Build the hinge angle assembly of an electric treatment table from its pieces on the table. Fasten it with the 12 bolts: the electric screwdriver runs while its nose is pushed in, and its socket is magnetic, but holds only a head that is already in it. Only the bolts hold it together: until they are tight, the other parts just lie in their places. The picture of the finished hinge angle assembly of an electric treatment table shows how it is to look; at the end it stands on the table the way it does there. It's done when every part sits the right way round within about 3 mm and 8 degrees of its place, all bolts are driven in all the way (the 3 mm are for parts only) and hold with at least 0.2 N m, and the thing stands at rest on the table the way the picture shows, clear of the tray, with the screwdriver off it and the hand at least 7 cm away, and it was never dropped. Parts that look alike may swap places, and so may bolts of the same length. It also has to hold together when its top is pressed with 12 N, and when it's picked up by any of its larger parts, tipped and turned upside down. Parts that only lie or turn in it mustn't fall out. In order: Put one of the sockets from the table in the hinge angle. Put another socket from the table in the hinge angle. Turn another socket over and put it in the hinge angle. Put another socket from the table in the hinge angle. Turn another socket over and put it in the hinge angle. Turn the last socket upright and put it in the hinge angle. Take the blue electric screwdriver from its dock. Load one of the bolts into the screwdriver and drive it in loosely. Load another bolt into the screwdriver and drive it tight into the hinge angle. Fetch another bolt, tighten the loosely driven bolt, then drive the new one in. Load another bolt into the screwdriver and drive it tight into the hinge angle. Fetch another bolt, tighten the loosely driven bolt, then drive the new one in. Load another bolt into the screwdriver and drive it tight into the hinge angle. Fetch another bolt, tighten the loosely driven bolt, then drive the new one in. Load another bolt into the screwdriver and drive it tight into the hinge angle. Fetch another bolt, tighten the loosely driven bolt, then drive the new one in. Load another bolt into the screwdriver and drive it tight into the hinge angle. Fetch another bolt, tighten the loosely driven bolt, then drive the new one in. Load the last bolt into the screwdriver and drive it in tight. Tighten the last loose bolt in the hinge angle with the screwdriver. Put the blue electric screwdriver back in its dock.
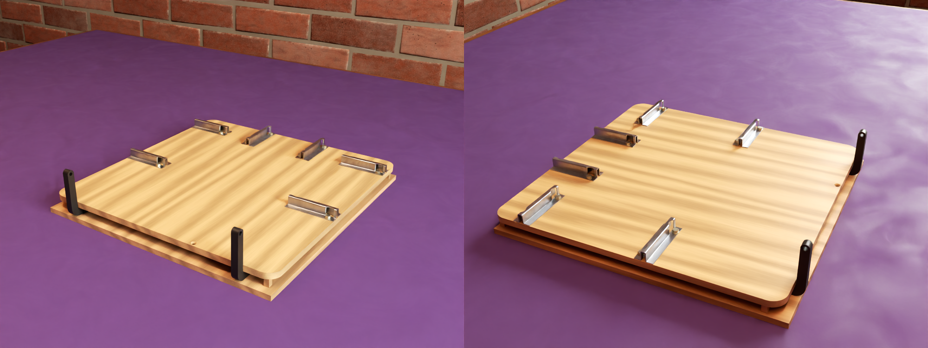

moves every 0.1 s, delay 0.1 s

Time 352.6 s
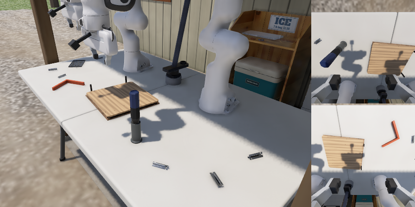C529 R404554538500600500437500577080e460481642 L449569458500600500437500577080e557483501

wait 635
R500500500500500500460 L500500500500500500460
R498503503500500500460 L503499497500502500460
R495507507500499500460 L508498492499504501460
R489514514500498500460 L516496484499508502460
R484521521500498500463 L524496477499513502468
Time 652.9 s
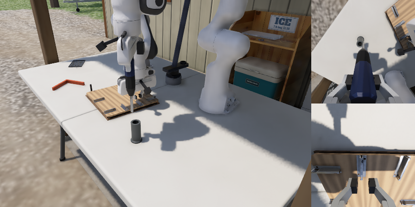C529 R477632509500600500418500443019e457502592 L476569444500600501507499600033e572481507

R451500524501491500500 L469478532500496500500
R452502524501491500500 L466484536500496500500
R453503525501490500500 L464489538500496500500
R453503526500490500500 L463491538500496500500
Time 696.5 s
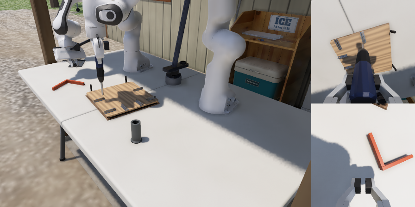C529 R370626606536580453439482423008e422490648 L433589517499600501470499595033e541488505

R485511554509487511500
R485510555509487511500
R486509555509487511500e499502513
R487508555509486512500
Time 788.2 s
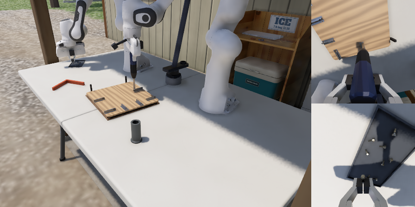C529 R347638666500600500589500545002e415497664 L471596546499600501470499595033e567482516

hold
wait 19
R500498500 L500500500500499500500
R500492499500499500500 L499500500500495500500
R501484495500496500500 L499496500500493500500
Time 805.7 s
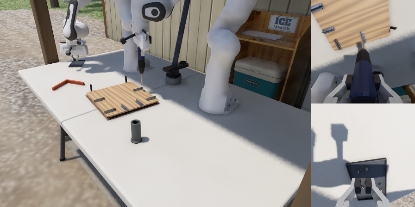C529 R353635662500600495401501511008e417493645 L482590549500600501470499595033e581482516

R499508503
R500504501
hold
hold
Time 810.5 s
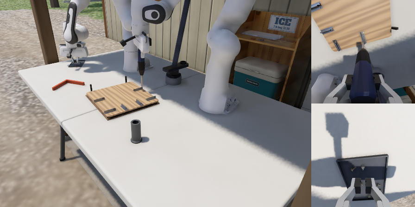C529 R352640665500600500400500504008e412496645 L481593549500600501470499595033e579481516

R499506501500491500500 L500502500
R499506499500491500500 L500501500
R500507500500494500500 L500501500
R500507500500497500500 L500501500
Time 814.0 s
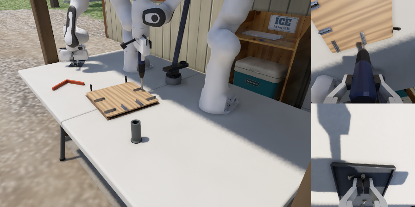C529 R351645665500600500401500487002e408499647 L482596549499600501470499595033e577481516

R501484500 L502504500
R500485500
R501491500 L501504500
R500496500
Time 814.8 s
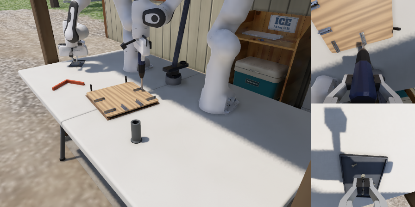C529 R352637665500600500401500487002e415495646 L482596549499600500470499595033e576481516

hold
L501504499
hold
hold
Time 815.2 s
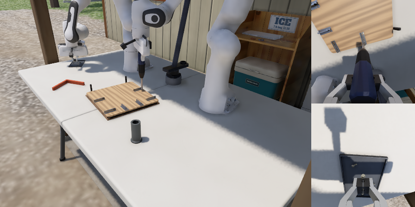C529 R352637665500600500401500487002e415495646 L482597549499600501470499595033e576481516

L502504500
hold
hold
hold
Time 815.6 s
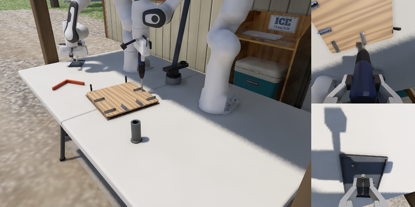C529 R352637665500600500401500487002e415495646 L482597549499600501470499595033e576481516

hold
hold
hold
hold
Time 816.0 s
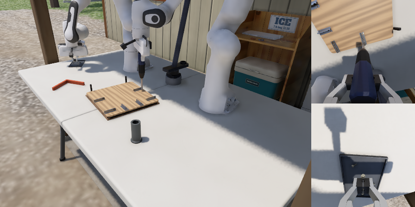C529 R352638665500600500401500487002e415495646 L482597549499600501469499595033e576481516

hold
hold
hold
hold
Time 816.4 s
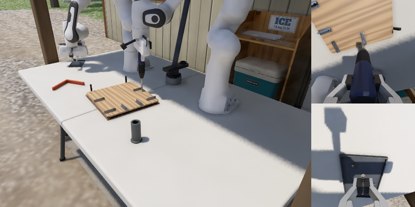C529 R352637665500600500401500487002e415495646 L482597549499600501469499595033e576481516

hold
hold
hold
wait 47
L501503500
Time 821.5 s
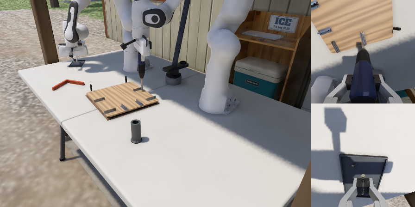C529 R352637665500600500401500487002e415495646 L482597549499600501470499595033e576481516

R501496496498500500500 L500500500500497500500
R503492489497499499500 L499496500500493500500
R507488477494499499500 L499485500500493500500
R513488465490499498500 L499475500500494500500
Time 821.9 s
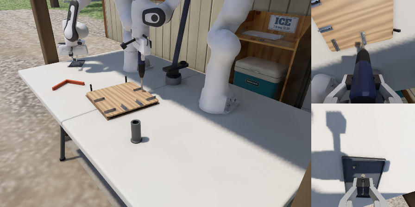C529 R352635661501600497401500487002e416494647 L481596549499600501464499593033e577481517

R516487455487499498500 L490479498
R517488450486498497500 L480494495
R517488448486497497500 L476505493
R518488449485498497500 L476505494
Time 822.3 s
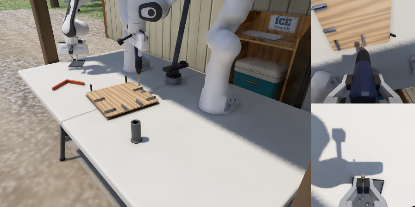C529 R359630643503598479401500485002e424489646 L476590548500600500460500592033e577481516

R518488448485498497500 L484505496
R518489448485498497500 L492505499
R518489448485497497500 L498504500
R518490450485498496500 L500504499
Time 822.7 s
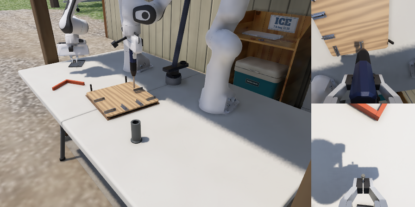C529 R366625621507591460402500482002e431486643 L471593546500600501460499592033e569481516

R515491456487498496500 L501503499
R512492464489498497500 L501502498
R508493475492499499500 L501501499
R506496484495500499500 L500501499
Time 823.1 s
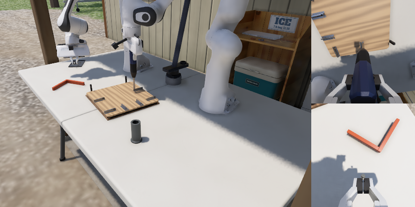C529 R371622604512583446402500479002e434485640 L471595546499600501460499592033e568482516

R503498492 L500500500
hold
hold
hold
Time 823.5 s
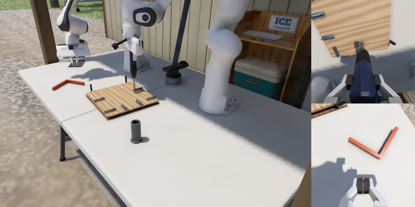C529 R373621601512582443402500479002e435485640 L471595546499600501460499592033e568482516

hold
hold
hold
hold
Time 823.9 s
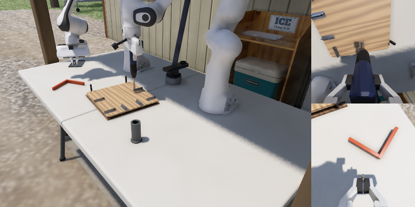C529 R372621601512582443402500480002e435485640 L471595546499600501460499592033e568482516

hold
hold
hold
hold
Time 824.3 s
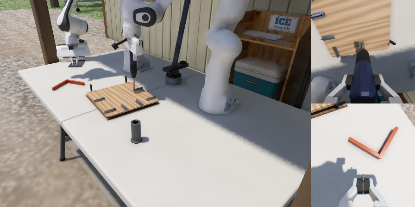C529 R372621601512582443402500480002e435485640 L471595546499600501460499592033e568482516

hold
hold
hold
hold
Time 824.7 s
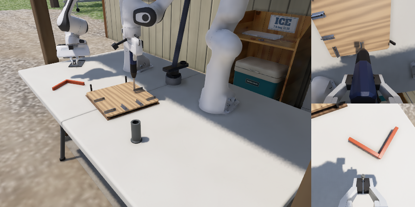C529 R372621601512582443402500480002e435485640 L471595546499600501460499592033e568482516

hold
hold
hold
hold
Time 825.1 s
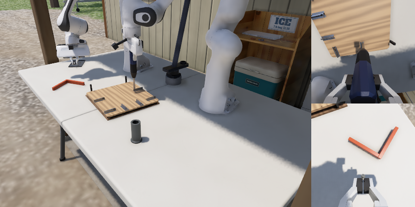C529 R372621601512582443402500480002e435485640 L471595546499600501460499592033e568482516

hold
hold
hold
hold
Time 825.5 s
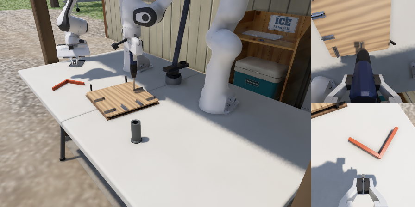C529 R372621601512582443402500480002e435485640 L471595546499600501460499592033e568482516

hold
hold
hold
hold
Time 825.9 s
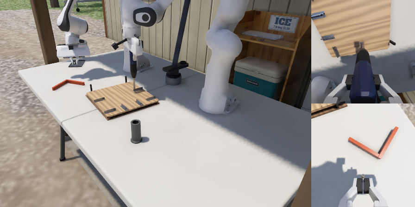C529 R372621601512582443402500480002e435485640 L471595546499600501460499592033e568482516

L501501500
L501502500
L501504500
L501505500
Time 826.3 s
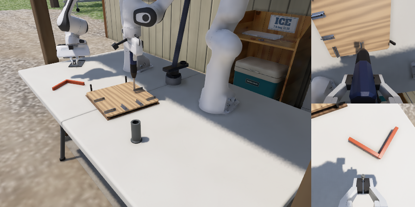C529 R372621601512582443402500480002e435485640 L471595546499600501460499592033e568482516

hold
L501504500
hold
L501504500
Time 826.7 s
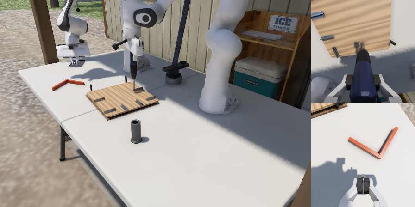C529 R372621601512582443402500480002e435485640 L471596546499600500460499592033e567482516

L501504500
hold
L501504499
hold
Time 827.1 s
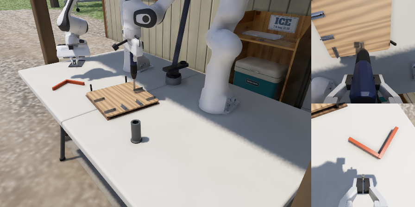C529 R372621601512582443402500480002e435485640 L471596546499600500460499592033e567482516

L501504500
hold
L501504500
hold
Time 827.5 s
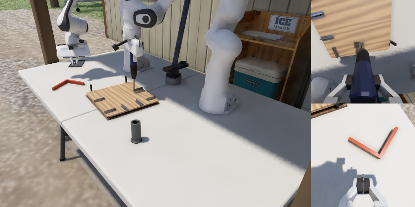C529 R372621601512582443402500480002e435485640 L471597546499600500460499592033e567482516

hold
hold
hold
hold
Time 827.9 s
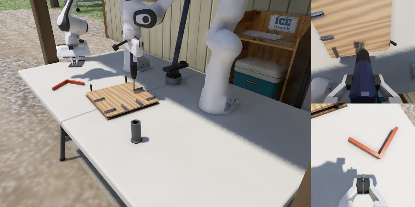C529 R372621601512582443402500480002e435485640 L471597546499600501460499592033e567482516

hold
hold
hold
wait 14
R501499496498500500500 L500501500500498499500
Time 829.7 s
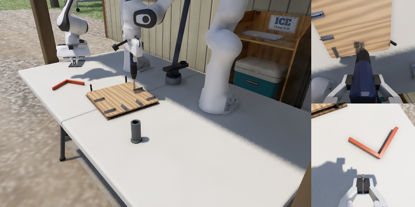C529 R372621601512582443402500480002e435485640 L471597546499600501460499592033e567482516

R503498491497499499500 L499498500500494499500
R507496480494499499500 L499489500500492500500
R511493469491499498500 L500477500500493500500
R515490459489498497500 L494467499
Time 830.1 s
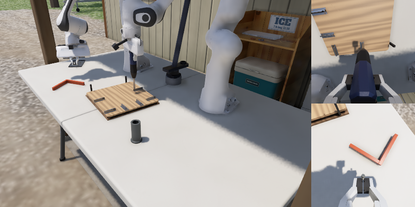C529 R374620596513578438402500479002e435485639 L471594546499600501453499588033e567482516

R516488453487498497500 L486466497500500500500
R517488451486498497500 L474469494500502500500
R517489450486498496500 L463472492500503500500
R516489451486498496500 L457476491500503500500
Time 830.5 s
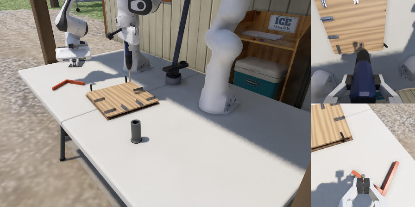C529 R381615576518565426403500476002e435485637 L463581544499600500453500588033e571481516

R517489451486498496500 L456476491500503500500
R517488452486498496500 L456476492501503501500
R517488452486498496500 L455476491501504501500
R516488452486498496500 L455477491500504501500
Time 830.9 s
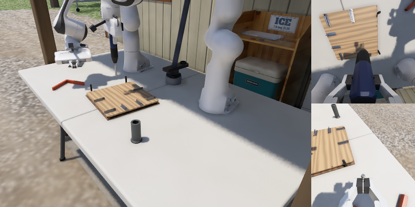C529 R388611556523549416404500474002e432487633 L445571541500600500457500590033e558483513

R516488453486498496500 L456477491500503501500
R514489459487499496500 L456477491500503500500
R512491466490499497500 L456476490500503500500
R509493475492499498500 L456476491500504501500
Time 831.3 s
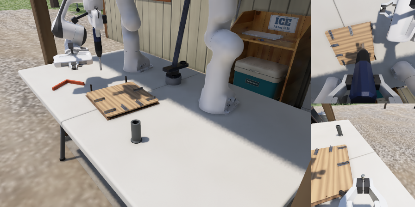C529 R394606538527531409404500471002e427490628 L426562537501600500462500593033e543487510

R506495483495499499500 L457476492501504501500
R502498492497500499500 L457477492501503501500
L458478490500503501500
R500500499 L462480492500503501500
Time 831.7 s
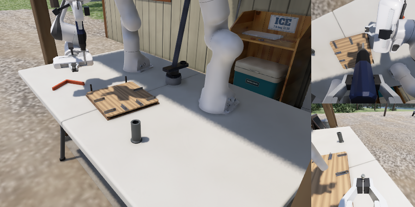C529 R396604531529525407404500470002e425492626 L409552533500600501467499594033e528495508

L468485493500502501500
L479493496
L489502498500501500500
L496505501
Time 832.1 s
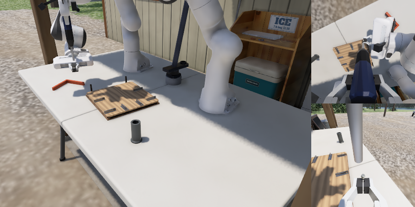C529 R396604531529525407404500470002e425492626 L397548531500600501469499595033e515506509

hold
hold
hold
hold
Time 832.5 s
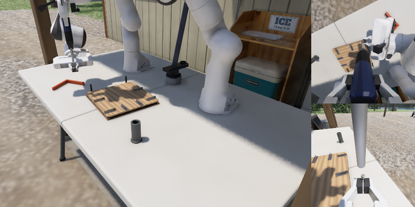C529 R396604531529525407404500470002e425492626 L397549531500600501470499595033e514508509

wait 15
L500499500500499501500
L500500500500497501500
L500500500500495500500
L500502500500491499500
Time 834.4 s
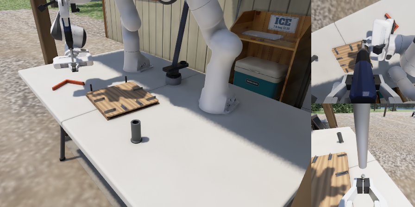C529 R396604531529525407404500470002e425492626 L397549531499600501467499594033e515507509

L500504500500488500500
L499505500500486500500
L500504500500485500500
L500504500500485500500
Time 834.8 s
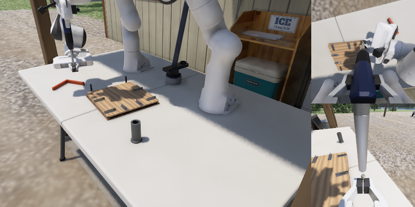C529 R396604531529525407404500470002e425492626 L396552531500600501451499587033e514507509

L500504499500486500500
L499504500500488500500
L499503500500490500500
R500499500 L500503501500494500500
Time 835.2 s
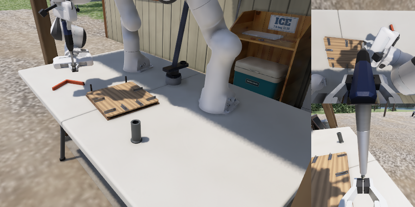C529 R396604531529525407404500470002e425492626 L396554531499600501435499576033e515507510

L500504500500497500500
L500503500
L500501499
L500501499
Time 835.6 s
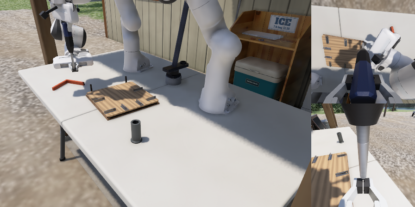C529 R396604531529525407404500470002e425492626 L396556531500600501431499573033e515507510

L500501500500499500500
L500501500
L500501500
hold
hold
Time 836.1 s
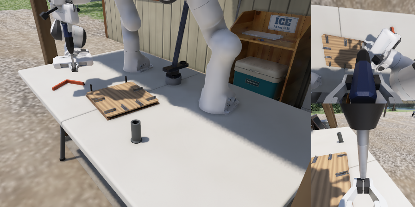C529 R396604531529525407404500470002e425492626 L396556531500600501431499572033e515507510

L500500500
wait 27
R500500500500500500514
R500500500500500500510
hold
hold
